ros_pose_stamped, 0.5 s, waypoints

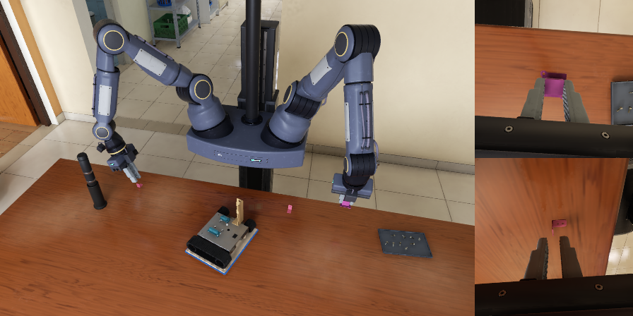R 300 -382 51, 3 34 -94, -100 9 0, 14. L 308 385 118, -33 1 -94, 2 100 0, 22. Base. Camera 1143 244 915, -76 -20 -62, -24 97 -1
right_pose: {position: {x: 0.3002, y: -0.3823, z: 0.0511}, orientation: {x: -0.663, y: 0.728, z: 0.118, w: 0.128}}
right_gripper: {position: 0.0141}
left_pose: {position: {x: 0.3082, y: 0.3854, z: 0.1179}, orientation: {x: -0.011, y: -0.986, z: -0.003, w: 0.168}}
left_gripper: {position: 0.0215}
base: {forward: 0.0000, left: 0.0000, turn_left: 0.000}

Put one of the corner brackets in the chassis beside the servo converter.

right_pose: {position: {x: 0.3004, y: -0.3820, z: 0.0448}, orientation: {x: -0.663, y: 0.728, z: 0.117, w: 0.127}}
left_pose: {position: {x: 0.3246, y: 0.3441, z: 0.1957}, orientation: {x: -0.044, y: -0.984, z: -0.009, w: 0.170}}
left_gripper: {position: 0.0004}
